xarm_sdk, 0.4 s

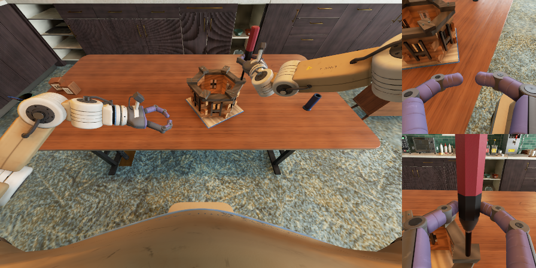R 716 -209 299, 99 1 -11, 0 -100 -2, 23, tips 0 -20 145, 0 19 146. L 422 113 217, 36 -79 -50, -91 -41 0, 15, tips 0 16 130, 0 -15 130. Base. Head 0 55. Camera 93 1 592, 57 0 -82, 0 -100 0
right.set_servo_cartesian([716.2, -208.7, 298.6, -167.6, -83.6, -12.2])
right.set_gripper_position(153)
right.move_thumb(0.0, -19.8, 145.3)
right.move_index(0.0, 19.5, 146.0)
left.set_servo_cartesian([421.7, 112.7, 216.7, 179.8, -60.0, -65.5])
left.set_gripper_position(99)
left.move_thumb(0.0, 16.0, 130.0)
left.move_index(0.0, -15.3, 130.4)
base.move(0.0, 0.0, 0.0)
head.move(0.0, 55.1)

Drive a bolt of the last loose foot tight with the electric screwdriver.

right.set_servo_cartesian([715.5, -208.7, 292.4, -170.1, -83.2, -9.5])
right.set_gripper_position(54)
right.move_thumb(0.0, 6.0, 132.5)
right.move_index(0.0, -17.8, 125.9)
left.move_index(0.0, -15.4, 130.3)
base.move(-0.2, 0.1, 0.0)
head.move(0.1, 55.1)
